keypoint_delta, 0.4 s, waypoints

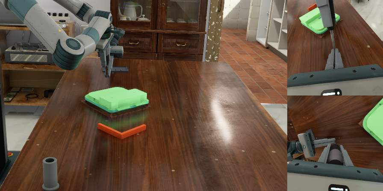R -164 514 1945, 2 86 50, -32 48 -82, 35. L -159 602 2008, -5 67 -74, -100 0 6, 2. Base. Camera 654, 1 33 94, 100 -4 0

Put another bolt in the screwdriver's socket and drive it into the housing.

R500498500493505491507496505 L500498500505501499496501500 B500500500
